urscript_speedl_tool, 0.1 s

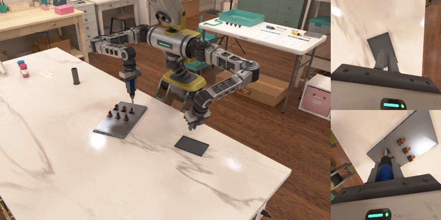R -186 754 1368, 2 100 -2, -71 0 -71, 31. L 127 810 1097, -16 94 31, 89 0 47, 11. Base. Camera 1683, 0 54 84, 100 0 0

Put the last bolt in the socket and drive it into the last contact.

speedl(in_tool([0.000, 0.000, 0.000, 0.00, 0.00, 0.00]), a=5) # right
rq_move(255) # right
speedl(in_tool([0.000, 0.000, 0.000, 0.00, 0.00, 0.00]), a=5) # left
rq_move(230) # left
set_base([0.000, 0.000, 0.00])
